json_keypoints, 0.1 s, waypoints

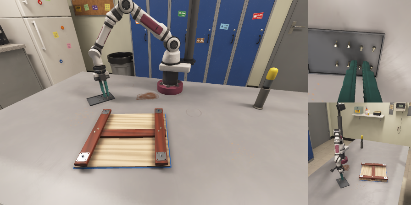R 218 -351 26, 9 10 -99, -75 66 0, 10. Camera 867 158 434, -81 -26 -52, -29 96 -2
{"arm": {"points": [208.0, -363.3, 144.4, 229.6, -360.7, 25.5, 207.0, -341.0, 25.6]}}

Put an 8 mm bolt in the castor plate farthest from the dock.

{"arm": {"points": [209.4, -361.2, 137.9, 231.2, -358.9, 18.9, 208.8, -339.0, 19.0]}}
